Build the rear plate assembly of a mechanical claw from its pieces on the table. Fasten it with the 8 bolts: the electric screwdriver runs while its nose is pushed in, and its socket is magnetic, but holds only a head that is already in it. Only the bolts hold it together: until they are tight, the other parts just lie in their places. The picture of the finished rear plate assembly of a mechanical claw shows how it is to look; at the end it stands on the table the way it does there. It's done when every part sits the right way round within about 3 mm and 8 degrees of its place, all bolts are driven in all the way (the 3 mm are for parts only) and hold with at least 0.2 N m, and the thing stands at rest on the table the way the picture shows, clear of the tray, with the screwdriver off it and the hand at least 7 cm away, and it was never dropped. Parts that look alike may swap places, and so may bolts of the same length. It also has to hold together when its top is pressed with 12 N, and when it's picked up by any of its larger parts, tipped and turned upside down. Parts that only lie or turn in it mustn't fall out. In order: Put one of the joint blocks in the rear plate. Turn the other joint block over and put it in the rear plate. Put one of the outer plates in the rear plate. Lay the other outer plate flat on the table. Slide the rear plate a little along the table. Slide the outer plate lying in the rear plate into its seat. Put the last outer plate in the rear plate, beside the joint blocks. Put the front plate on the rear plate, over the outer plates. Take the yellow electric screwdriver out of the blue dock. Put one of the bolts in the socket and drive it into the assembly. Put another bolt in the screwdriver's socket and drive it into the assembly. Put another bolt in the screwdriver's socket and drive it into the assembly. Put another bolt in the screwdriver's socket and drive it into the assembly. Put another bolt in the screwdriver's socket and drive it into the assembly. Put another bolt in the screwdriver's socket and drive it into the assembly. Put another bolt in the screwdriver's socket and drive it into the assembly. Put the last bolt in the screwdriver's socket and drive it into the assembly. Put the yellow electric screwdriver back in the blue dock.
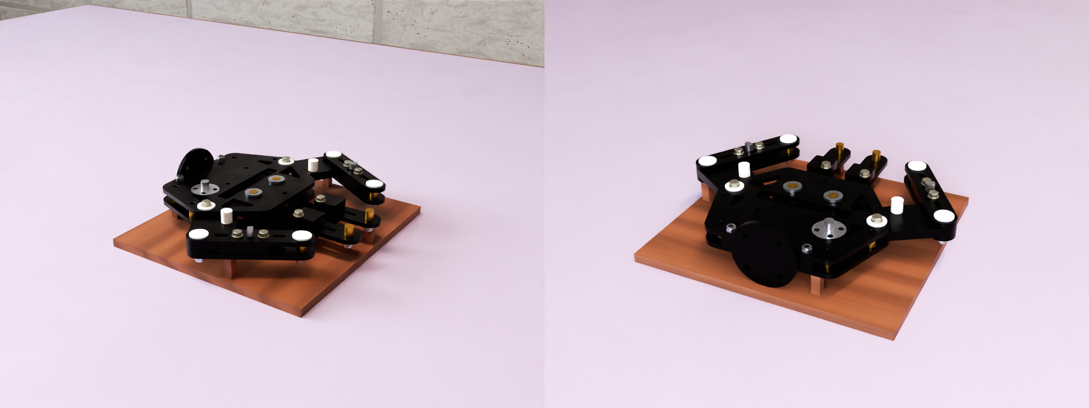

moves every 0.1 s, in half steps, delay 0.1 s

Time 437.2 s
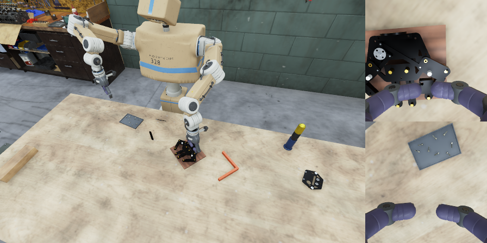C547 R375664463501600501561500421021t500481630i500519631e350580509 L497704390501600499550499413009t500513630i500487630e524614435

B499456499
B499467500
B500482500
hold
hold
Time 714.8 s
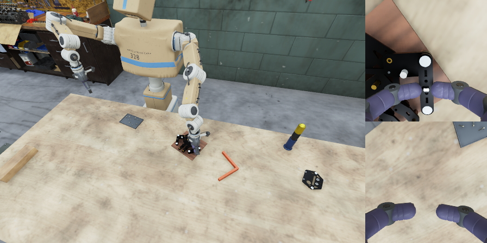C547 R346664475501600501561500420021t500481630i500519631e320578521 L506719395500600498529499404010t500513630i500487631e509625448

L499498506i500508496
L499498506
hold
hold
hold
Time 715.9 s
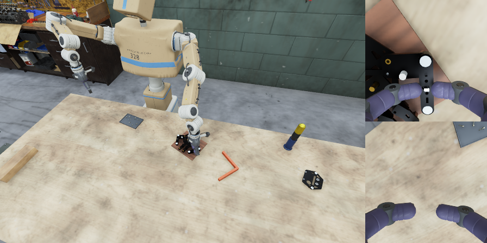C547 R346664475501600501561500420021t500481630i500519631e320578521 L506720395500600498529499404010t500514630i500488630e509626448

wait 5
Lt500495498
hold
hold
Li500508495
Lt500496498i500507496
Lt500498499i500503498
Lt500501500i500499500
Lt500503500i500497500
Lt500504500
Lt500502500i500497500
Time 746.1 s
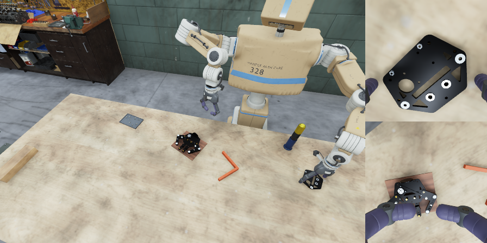C547 R528664418501600501560500420021t500481630i500519631e502579464 L656721348501600500598499519119t500568646i500432647e683628390

L501496504
hold
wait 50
L501502504498504501500
L498508504497506500500
L498510504
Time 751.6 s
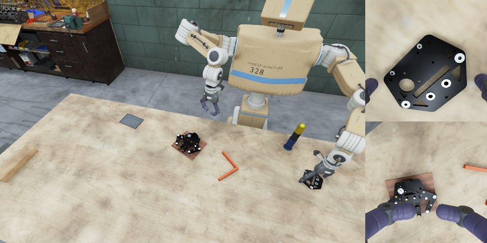C547 R528664418501600501560500420021t500481630i500519631e502579464 L656722348501600500599499516119t500568646i500432647e683629390

L499508506
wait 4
L501498504
hold
hold
hold
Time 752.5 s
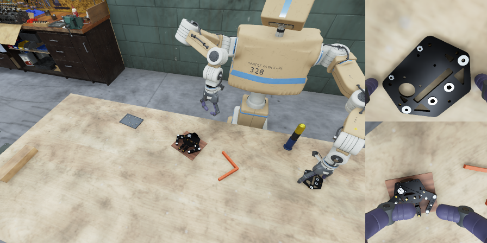C547 R528664418501600501560500420021t500481630i500519631e502579464 L656724348501600499599499516119t500568646i500433646e682630390

hold
Li500501500
hold
L502498503
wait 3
L501498504
hold
Lt500499500
Li500501501
hold
hold
Lt500498501i500503501
Lt500495502i500508502
Lt500491502i500514503
hold
L504502505
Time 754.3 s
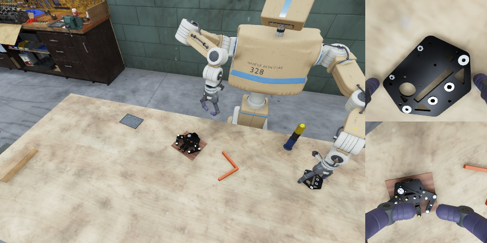C547 R528664418501600501560500420021t500481630i500519631e502579464 L656723348501600499599499516111t500564647i500436648e682630390

L504502505t500495501i500511502
Li500511501
L504500505t500495500
Lt500494500i500511501
Lt500494500i500511501
Lt500494500i500512501
hold
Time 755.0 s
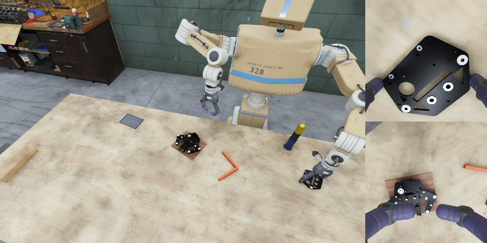C547 R528664418501600501560500420021t500481630i500519631e502579464 L656723348501600499599500516103t500559647i500440647e682630390

Lt500494500i500513501
Lt500493501
hold
Li500514501
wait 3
Le488528507
hold
Lt500492500
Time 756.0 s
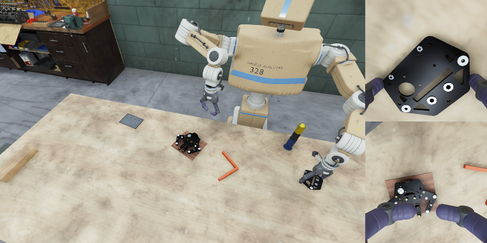C547 R528664418501600501560500420021t500481630i500519631e502579464 L656723348501600499599499516102t500559647i500441647e682632391

hold
hold
Lt500493501
hold
hold
hold
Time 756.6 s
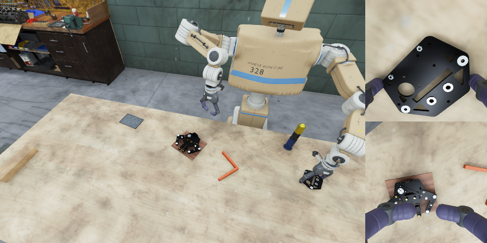C547 R528664418501600501560500420021t500481630i500519631e502579464 L656723348501600499599500516102t500559646i500440647e682633391

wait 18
L504498505502500499500
L504496505
L505494506
L505490506
L502486506
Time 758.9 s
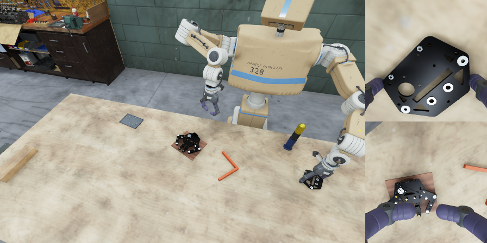C547 R528664418501600501560500420021t500481630i500519631e502579464 L656723348501600500599499516102t500559646i500441647e682633391

L501484504
L501480504t500492501
L501480504
L501484504
L501490504
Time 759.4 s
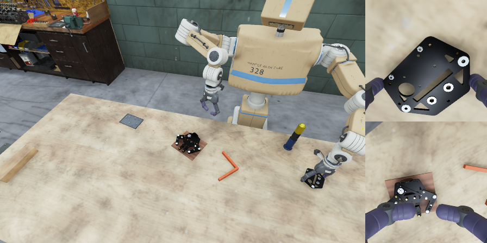C547 R528664418501600501560500420021t500481630i500519631e502578464 L656720348501600500599499516102t500559646i500441647e684631391

hold
hold
hold
hold
hold
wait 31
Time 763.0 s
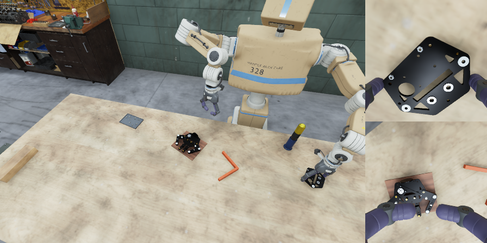C547 R528664418501600501560500420021t500481630i500519631e502579464 L656719348501600500599499516102t500559646i500441647e684630390

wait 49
L499490506
L496472511
L488454517500504500500e510468493
L476444525501516502500i500512501
L471444532501528502500e502452493
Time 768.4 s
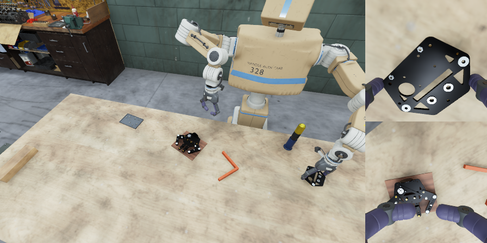C547 R528664418501600501560500420021t500481630i500519631e502579464 L654713350501600500599499514102t500559646i500441647e687625389

L467454532501540502500e495450496
L468468534501550502500e488454497
L468482531501554502500e484464499
Re502498493 L469486528500554503500e480464500
L474494529501552502500
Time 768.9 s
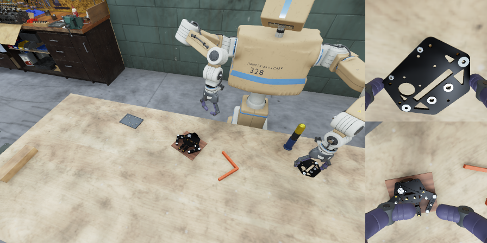C547 R528665418501600501560500420021t500481630i500519631e502580464 L645705358500600500596500473102t500560646i500441647e686614389

L472490526500554503500
L476500528500554503500e483490500
Re502502496 L472494523498554504500
L474494525500552503500
L476498528498552501500
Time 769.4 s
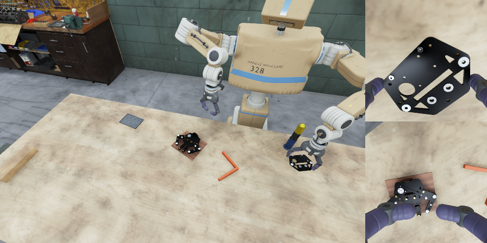C547 R528665418501600501560500420021t500481630i500519631e502579464 L637704364497600500572502431102t500560646i500441647e682611389

L474490525497554502500
L475494526497554502500
L475494526500554503500
L478496524498550501500
L480496520498542501500
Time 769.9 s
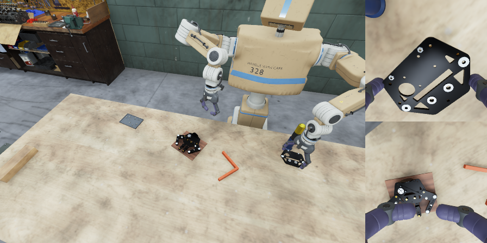C547 R528664418501600501560500420021t500481630i500519631e502579464 L630703371495600500531502405102t500560646i500441647e679609389

L486496515498528501500
L493496510498516501500
hold
hold
hold
